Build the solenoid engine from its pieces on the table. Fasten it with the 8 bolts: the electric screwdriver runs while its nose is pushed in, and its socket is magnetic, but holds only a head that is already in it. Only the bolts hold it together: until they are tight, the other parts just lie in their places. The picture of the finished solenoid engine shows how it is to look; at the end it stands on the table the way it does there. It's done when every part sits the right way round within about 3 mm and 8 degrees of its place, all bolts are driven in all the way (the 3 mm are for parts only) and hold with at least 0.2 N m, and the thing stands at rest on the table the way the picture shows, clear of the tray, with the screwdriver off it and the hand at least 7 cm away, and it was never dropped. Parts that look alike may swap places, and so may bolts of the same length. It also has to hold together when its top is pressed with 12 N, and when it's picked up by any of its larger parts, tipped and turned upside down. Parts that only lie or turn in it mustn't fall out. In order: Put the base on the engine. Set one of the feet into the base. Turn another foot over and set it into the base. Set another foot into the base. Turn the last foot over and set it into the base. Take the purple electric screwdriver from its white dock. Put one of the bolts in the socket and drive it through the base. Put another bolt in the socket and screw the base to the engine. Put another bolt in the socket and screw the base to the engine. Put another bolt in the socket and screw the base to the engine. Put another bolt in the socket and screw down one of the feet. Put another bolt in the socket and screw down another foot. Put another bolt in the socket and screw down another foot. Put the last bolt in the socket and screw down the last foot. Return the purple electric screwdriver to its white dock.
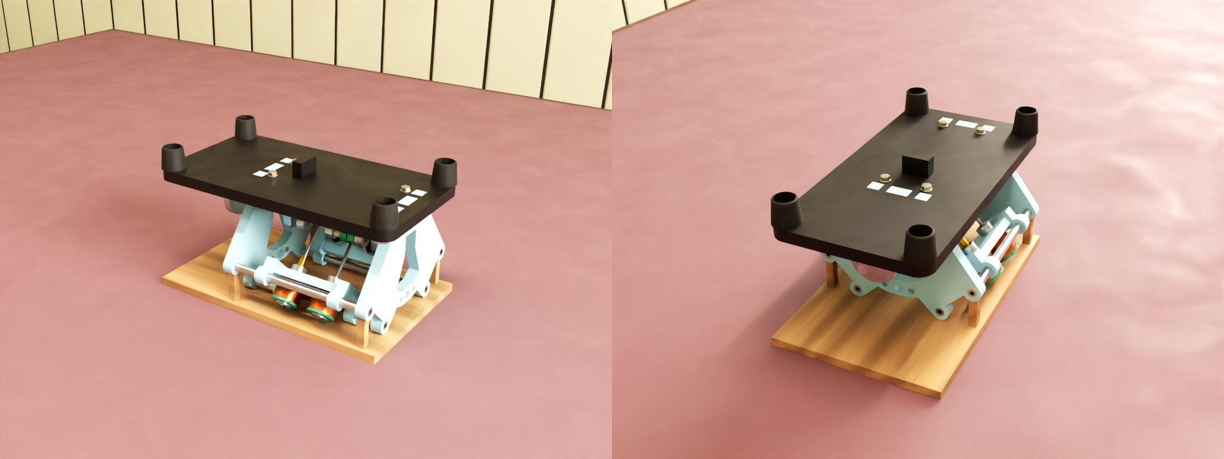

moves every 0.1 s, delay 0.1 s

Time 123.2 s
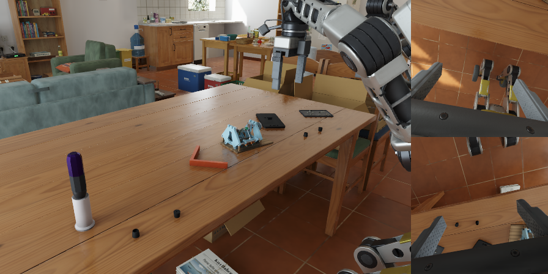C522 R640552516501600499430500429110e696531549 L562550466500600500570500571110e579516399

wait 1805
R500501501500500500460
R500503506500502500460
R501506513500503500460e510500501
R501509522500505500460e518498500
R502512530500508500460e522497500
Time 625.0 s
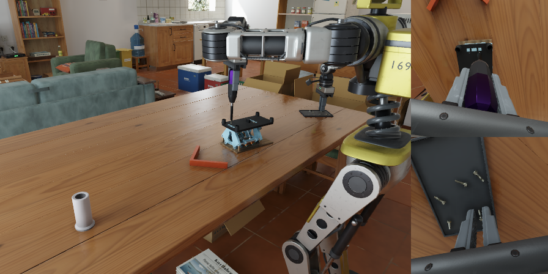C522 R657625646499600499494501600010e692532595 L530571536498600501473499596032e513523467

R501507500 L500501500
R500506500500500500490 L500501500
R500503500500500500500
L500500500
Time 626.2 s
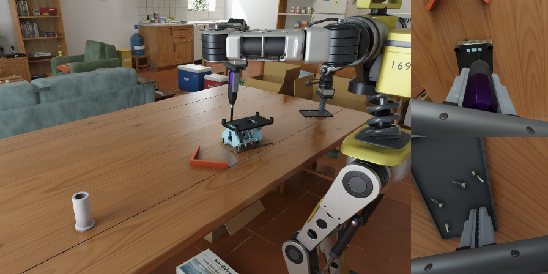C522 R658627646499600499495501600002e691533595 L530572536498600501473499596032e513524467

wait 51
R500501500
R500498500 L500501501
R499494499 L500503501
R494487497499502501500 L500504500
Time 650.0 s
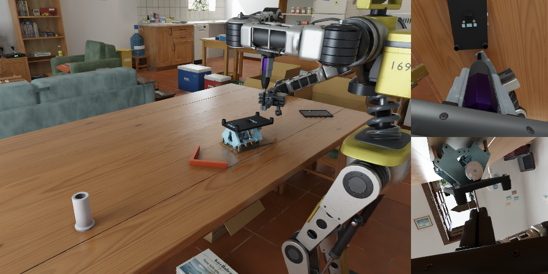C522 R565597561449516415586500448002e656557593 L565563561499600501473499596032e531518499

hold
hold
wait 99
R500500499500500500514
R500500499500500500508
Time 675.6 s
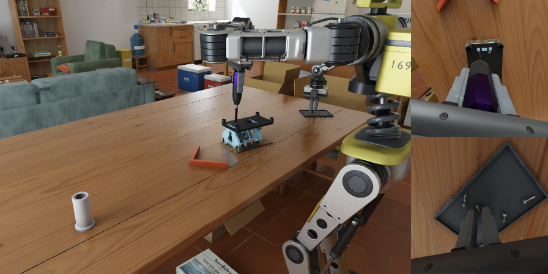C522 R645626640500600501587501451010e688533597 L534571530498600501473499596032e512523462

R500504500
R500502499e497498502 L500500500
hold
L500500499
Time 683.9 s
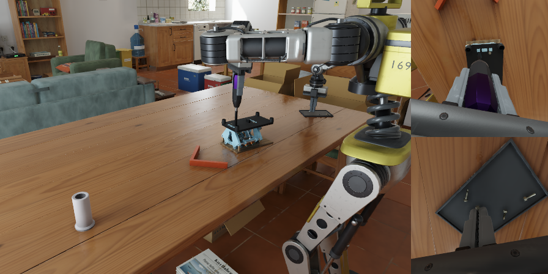C522 R644624639499600501589501454002e688531597 L534574530499600501473499596032e512525462

R480487488497487504500 L500507500
R476489486497484504500
R473490485497482504500 L500505500
R472490483497482505500
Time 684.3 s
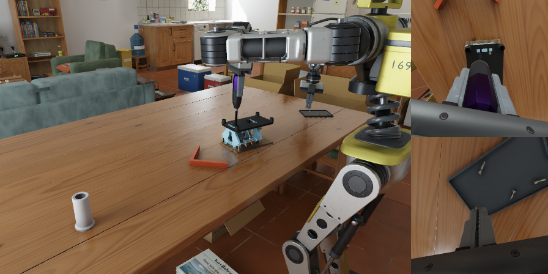C522 R635618634494600496596505474002e688530597 L534574531498600501473499596032e512525462

R473491483497482505500
R473491483497482505500 L500505499
R473491483497482505500
R474492483498483506500
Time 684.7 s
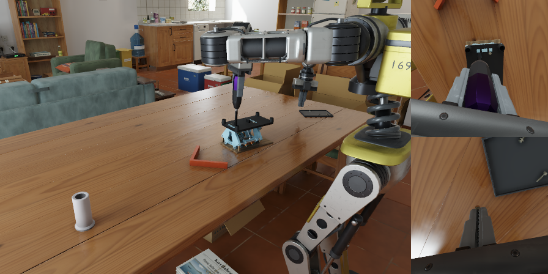C522 R623614627489599489599511501002e685530598 L534575530498600501473499596032e512525462

R473492483499483507500
R474493483499483507500
R474492483498483506500 L500505500
R474492482498482507500e488499503
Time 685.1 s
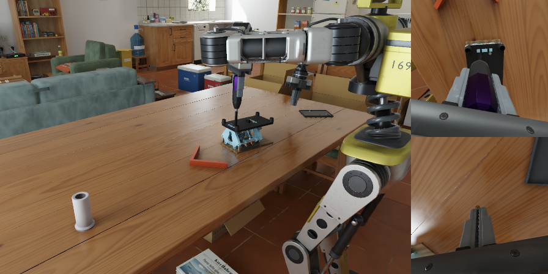C522 R611611619482597484594521526002e681531599 L534575530498600501473499596032e512525462

R475493482499482507500
R475493481500483507500
R475493481500484508500
R476493480500483509500
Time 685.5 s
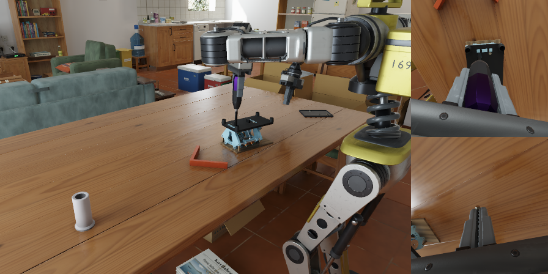C522 R600607611477595478581531550002e676531600 L534575530498600501473499596032e512525462

R476494480500483508500
R476494481500483508500
R477495481500484509500 L500505500
R477495480501484509500
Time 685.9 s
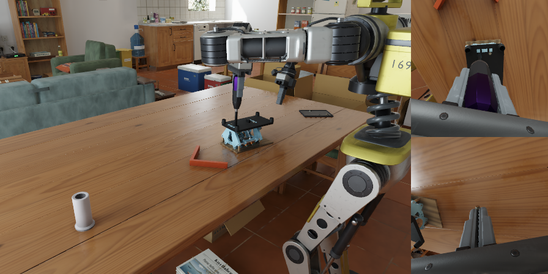C522 R590604603472592471561540568002e672533601 L534575530498600501473499596032e512525462

R478495479502484509500
R478495479502484510500
R478495479502484510500
R478495478501485510500e487502501
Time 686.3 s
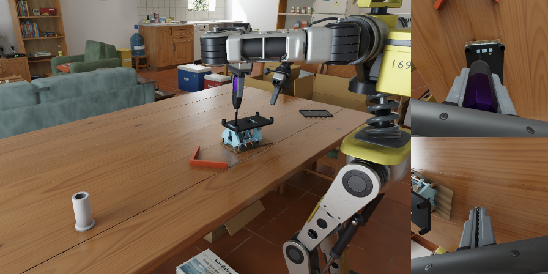C522 R580602594467588466536545582002e667535601 L534575531498600501473499596032e512525462

R479495477502485510500
R480495478502485510500
R479496478502484511500 L500504500
R479497478503485511500
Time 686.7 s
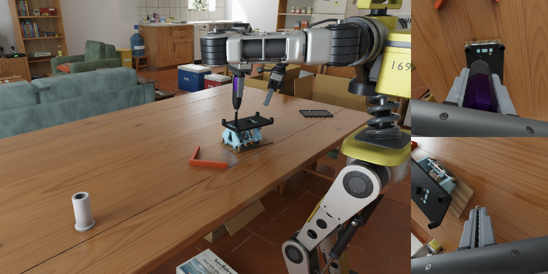C522 R571600584462584460509546588002e662536601 L534575531498600501473499596032e512526463

R480497477503486511500
R481497476503486512500
R481497476503486512500 L500505500
R481497475503486512500
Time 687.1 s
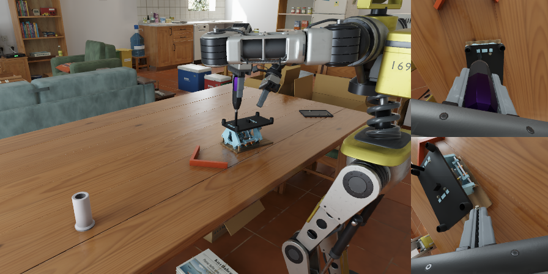C522 R562599573457579455481541589002e656539600 L534575531498600500473499596032e512526463

R481497475504486512500
R481498475504486512500
R481498475504487512500
R481498475504487513500
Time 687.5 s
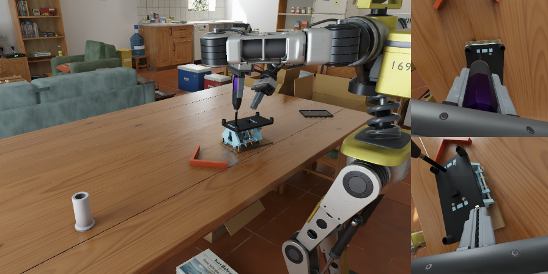C522 R553597562454573450456530585002e650543598 L534575531498600500473499596032e512526463

R482497475505487513500
R482498475505488513500
R482498475504488513500
R483501476504489511500
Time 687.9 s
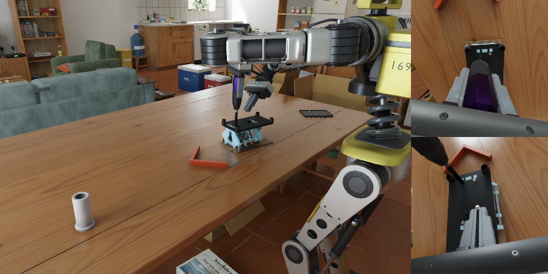C522 R545596551450568446436513576002e644547595 L534576531498600500473499596032e512526463

R484504478503491509500
R486508482502494507500
R488511486501497504500 L500504500
R492511491
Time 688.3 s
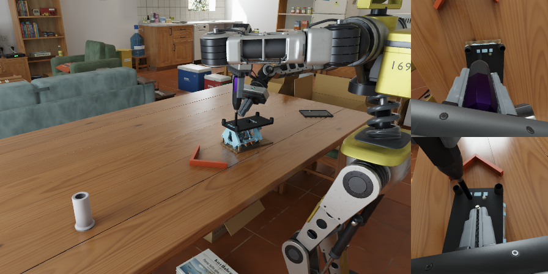C522 R539598542448563443426501568002e637552591 L534576531498600500473499596032e512526463

R495509495
R498507498 L500504500
hold
hold
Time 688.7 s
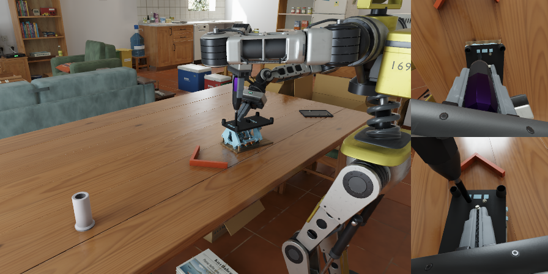C522 R537602540448563443426501568002e634554589 L534576531498600500472499596032e512526463

hold
L499504500
hold
hold
hold
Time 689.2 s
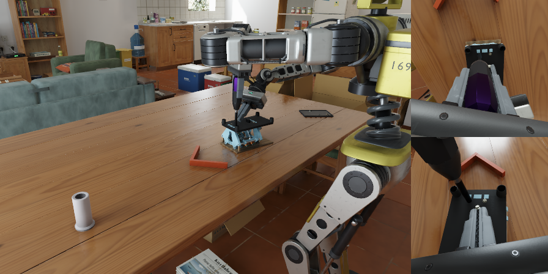C522 R537602540448563443426501568002e634554589 L534576531499600500473499596032e512526463

hold
hold
hold
L500504500
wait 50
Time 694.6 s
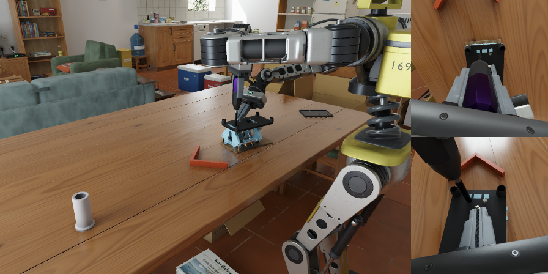C522 R537602540448563443426501568002e634554589 L534576531498600500473499596032e512526463

hold
hold
hold
hold
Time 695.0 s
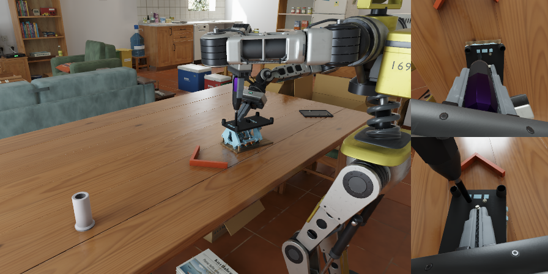C522 R537602540448563443426501568002e634554589 L534576531498600500473499596032e512526463

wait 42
R500501501
R500502501
R499504500
R499505500
R500505500501500500500
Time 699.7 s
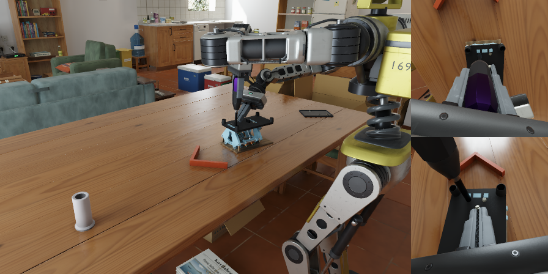C522 R537603540448563443426501568002e634555589 L534576531498600500473499596032e512526463

R500504500 L500502500
R500504500 L500499500
L500496500
L499493500
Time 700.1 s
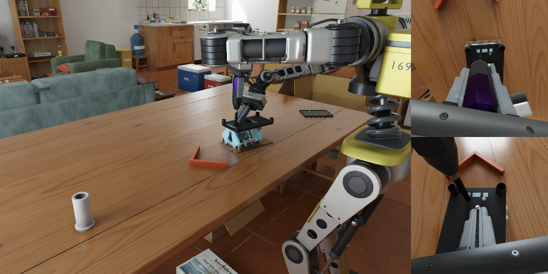C522 R537603540448563443426500568002e634555588 L534575531498600500473499596032e512526463

L499488500
L500486499
L500486500
L500485500
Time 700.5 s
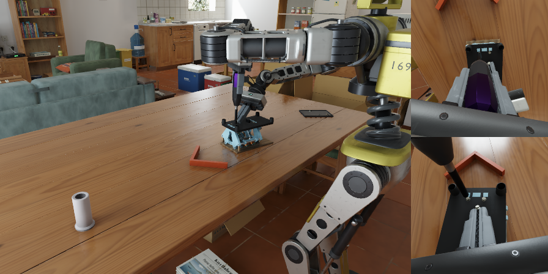C522 R537603540448563443426500568002e634555588 L534571530498600501473499596032e512524462

L500485500e500490501
L500485500
L500485500
R500503500 L501486502
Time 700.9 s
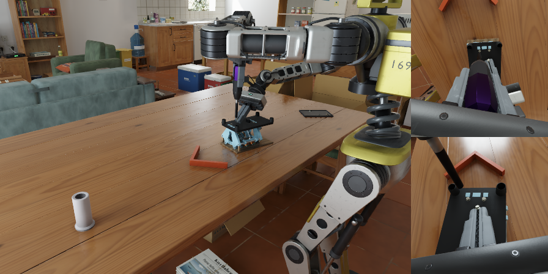C522 R537603540448563443426500567002e634555588 L534565530498600501473499596032e512520463

R500501500 L503487504
R502496501499500500500 L509489510
R505490504498500502500 L517493518
R510487508495500504500 L525495525
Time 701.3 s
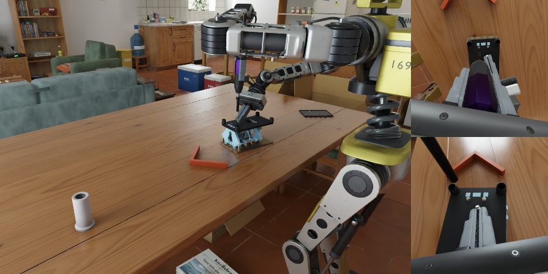C522 R537603540448563443426501568002e635555588 L536560532499600501473499596032e513518466

R517487513492500507500 L529496528
R523489517490500509500 L531496530
R528492521488500511500 L531497531
R530495522487500512500 L530497531
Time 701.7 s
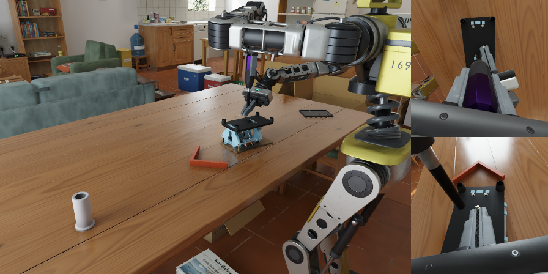C522 R544597546442552437426501568002e646558591 L548558544499600500473499596032e518516480

R530498522486500513500 L530497530
R529501521486499512500 L528498527
R527503520488499511500 L522500521
R522502517490500509500 L514502514
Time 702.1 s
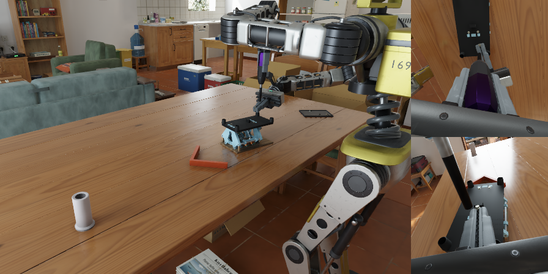C522 R557596555435527429426501567002e663566587 L561557557499600500473499596032e528515495

R516501512493500506500 L506504507
R509501507496500504500 L502505502
R503500503 L500504500
L500502499
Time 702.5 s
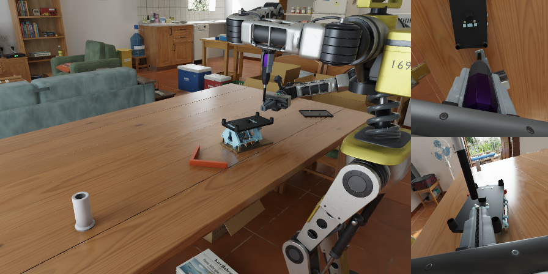C522 R565597561433512427426500567002e669570583 L565559561499600501472499596032e531515499

R500499500
hold
hold
L500499500
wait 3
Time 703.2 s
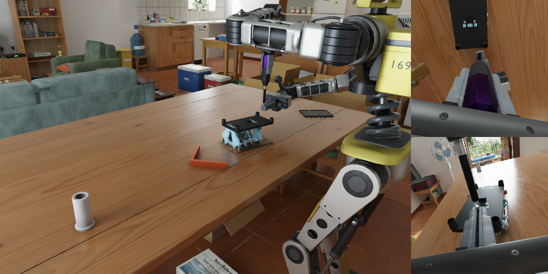C522 R565597561433512427426500567002e669570583 L565560561499600501473499596032e531516499

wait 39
L500502500
L500505499
L500506499
L499505500
L499505500
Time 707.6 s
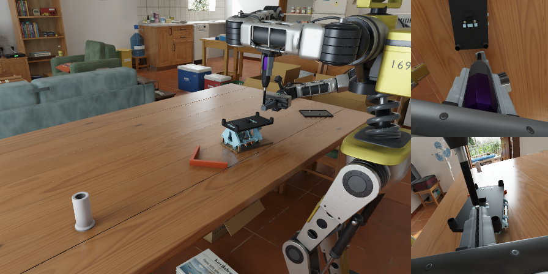C522 R565597561433512427426500567002e669570583 L565562561499600501473499596032e530517499

L500506500
L500508500
L500508500
L500504500
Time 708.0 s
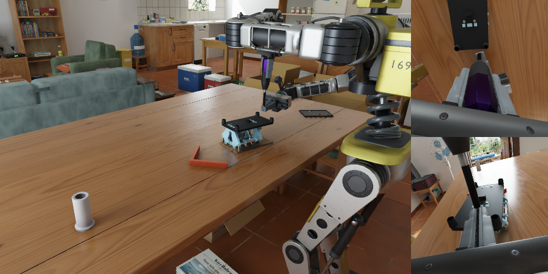C522 R565597561433513427426501568002e669570583 L565564561499600501473499596032e530518498

L500499500
L500496500
L500497500
L500498500
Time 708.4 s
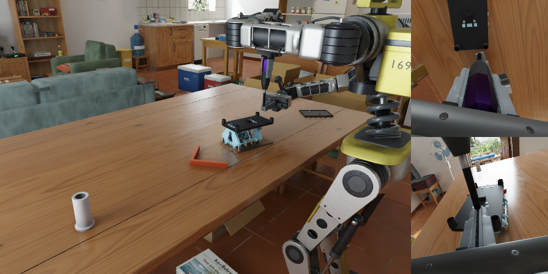C522 R565597561433512427426500568001e669570583 L565564561499600501473499596032e531518499

hold
hold
R500500500499500500500
hold
hold
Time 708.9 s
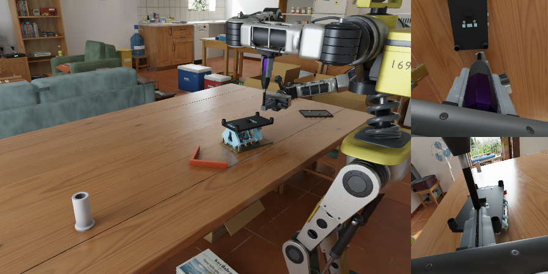C522 R565596561433511427426501567001e669570583 L565563561499600501473499596032e531517499

hold
hold
hold
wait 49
R500500500500500500515
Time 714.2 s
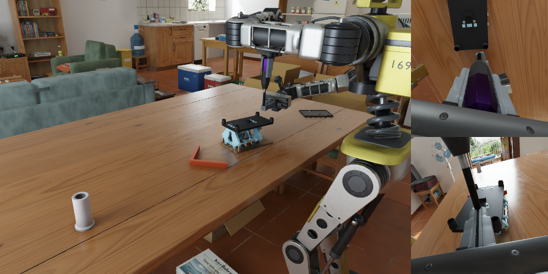C522 R565597561433511427426501567001e669570583 L565564561499600501473499596032e531518499

R500500500500500500508
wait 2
R501500500
hold
R504499504 L500499499
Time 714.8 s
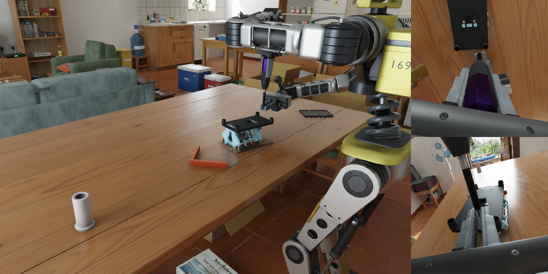C522 R565596561433511427426501567009e669570583 L565564561499600501473499596032e531518499

R509498509501500500500 L499499498
R517498516502500498500 L495499493
R525500522504500496500 L489499485
R532504528506500494500e523481511 L481499476
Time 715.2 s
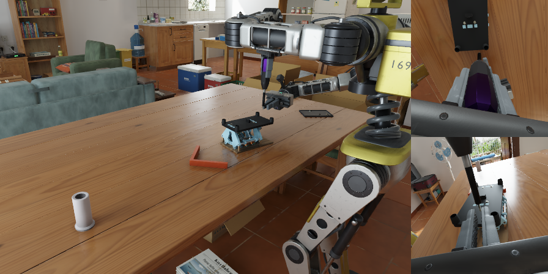C522 R569596565433513427426501567009e672568584 L564564560499600501473499596032e529518497

R538508533508500492500 L474499468
R541510535509501491500 L470499462
R542512535509501491500 L469498459
R543513534510500490500 L469498458
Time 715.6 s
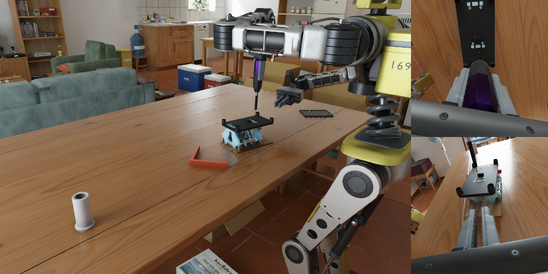C522 R585599579435529430427501568009e683559588 L553564547499600501473498596032e520519484

R543513535510500490500 L468499459
R543513535510501490500 L471501463
R543513535510501490500 L476504469e492500463
R544513536510501490500 L483507479
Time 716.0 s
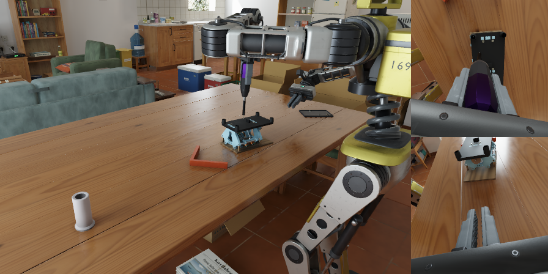C522 R604604594440548436428502569009e691550590 L540564529499600501473498596032e512520464

R544513536510501490500 L490509488
R544512536511501490500 L496509495
R543512536511501490500 L499507498
R543512536510501490500 L500505500
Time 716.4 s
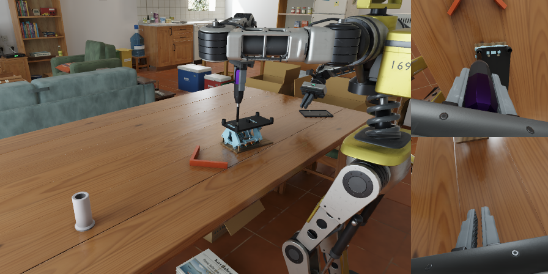C522 R623610610447566446429501571009e696544590 L535568523499600501473499596032e511521455

R543511536510501490500
R540511533510501491500 L500500500
R533514527508501493500
R523516518505501495500
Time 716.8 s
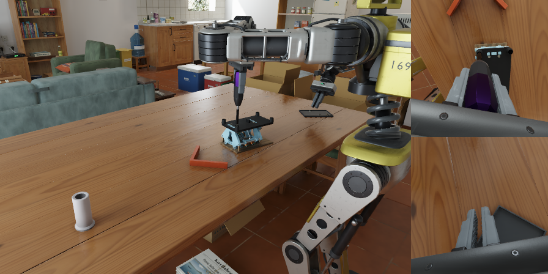C522 R641615625457580458431501572009e697541590 L535569523498600501473499596032e511522455

R512517510503500497500
R505514505502500498500
R501510501
R501506500
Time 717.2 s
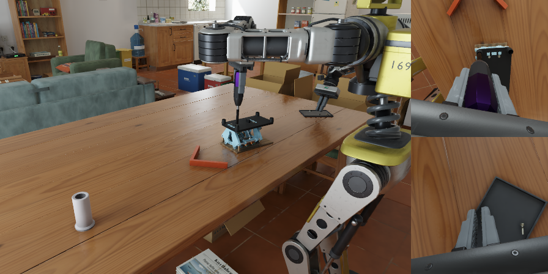C522 R648621631461584463431500573009e695544590 L534569523498600501473499596032e511522455

R500503500
hold
hold
hold
